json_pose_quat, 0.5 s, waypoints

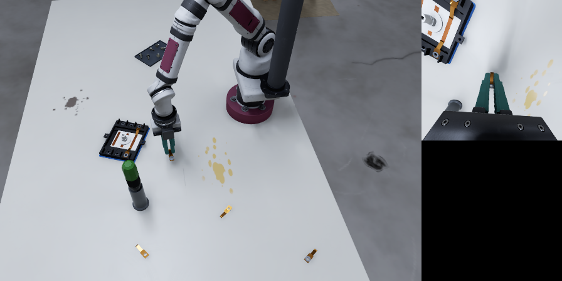R 302 187 806, 0 1 -100, -99 -10 0, 8. Camera 275 837 1661, -10 -61 -78, -99 15 1
{"arm": {"position": [0.302, 0.187, 0.806], "rotation": [0.005, -0.743, 0.670, 0.002], "gripper": 0.008}}

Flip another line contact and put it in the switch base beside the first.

{"arm": {"position": [0.325, 0.166, 0.822], "rotation": [0.000, -0.489, 0.872, -0.005], "gripper": 0.000}}
